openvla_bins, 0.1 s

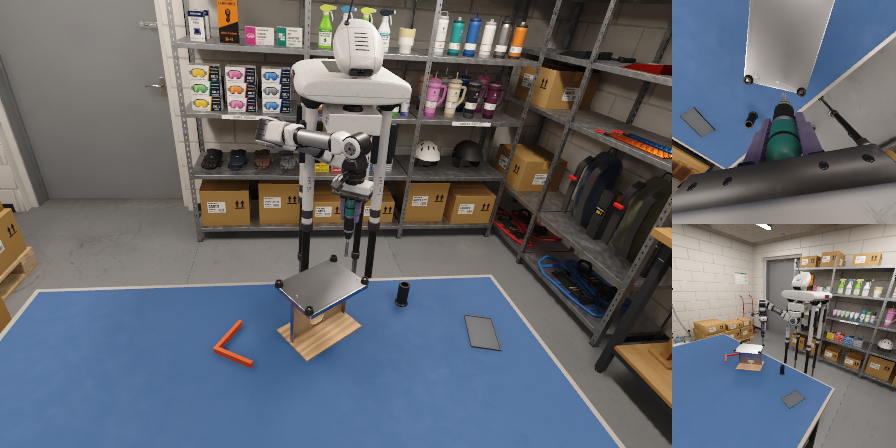R 42 -22 1172, -7 86 51, -92 -25 29, 32. Base. Camera 1700, 7 -86 -50

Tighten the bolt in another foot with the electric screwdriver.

138 134 119 129 111 118 3 128 128 128
